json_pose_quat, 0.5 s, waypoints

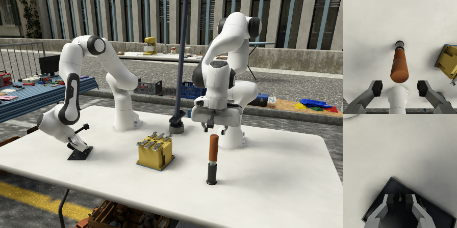R 438 -390 35, -57 41 -71, 59 81 0, 20. L 474 344 259, 0 0 -100, 0 -100 0, 60. Camera 1435 523 689, -87 -34 -35, -36 93 0
{"right": {"position": [0.438, -0.390, 0.035], "rotation": [0.363, -0.287, -0.879, -0.117], "gripper": 0.020}, "left": {"position": [0.474, 0.344, 0.259], "rotation": [0.000, -1.000, 0.000, -0.001], "gripper": 0.060}}

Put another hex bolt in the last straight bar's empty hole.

{"right": {"position": [0.438, -0.390, 0.021]}}
